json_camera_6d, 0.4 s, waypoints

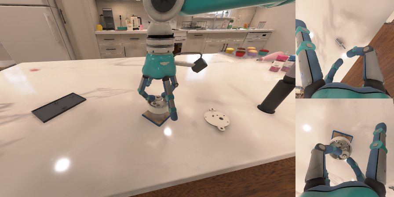R 30 -1 312, 2 82 57, -94 21 -27, 20, tips 0 -17 111, 87 0 116, 0 16 111, -86 0 117. L -433 105 172, 0 84 55, 98 10 -16, 17, tips 0 15 111, 96 0 108, 0 -15 111, -96 0 109. Base. Head -5 35. Camera 260, 0 -82 -57
{"right": {"position": [0.030, -0.001, 0.312], "rotation": [0.345, 0.529, -0.775, -0.939, 0.209, -0.275], "gripper": 0.020, "thumb": [0.000, -0.017, 0.111], "index": [0.087, 0.000, 0.116], "middle": [0.000, 0.016, 0.111], "ring": [-0.086, 0.000, 0.117]}, "left": {"position": [-0.433, 0.105, 0.172], "rotation": [0.190, -0.535, 0.823, 0.982, 0.104, -0.159], "gripper": 0.017, "thumb": [0.000, 0.015, 0.111], "index": [0.096, 0.000, 0.108], "middle": [0.000, -0.015, 0.111], "ring": [-0.096, 0.000, 0.109]}, "base": [0.000, 0.000, 0.000], "head": [-0.085, 0.612]}

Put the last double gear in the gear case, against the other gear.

{"right": {"position": [0.030, 0.008, 0.317], "rotation": [0.347, 0.529, -0.774, -0.938, 0.209, -0.277], "gripper": 0.006, "thumb": [0.000, -0.015, 0.110], "index": [0.087, 0.000, 0.116], "middle": [0.000, 0.010, 0.108], "ring": [-0.086, 0.000, 0.117]}, "left": {"position": [-0.433, 0.120, 0.182], "rotation": [0.188, -0.536, 0.823, 0.982, 0.104, -0.157], "gripper": 0.017, "thumb": [0.000, 0.015, 0.111], "index": [0.096, 0.000, 0.108], "middle": [0.000, -0.015, 0.111], "ring": [-0.096, 0.000, 0.108]}, "base": [-0.001, 0.000, 0.000], "head": [-0.082, 0.612]}
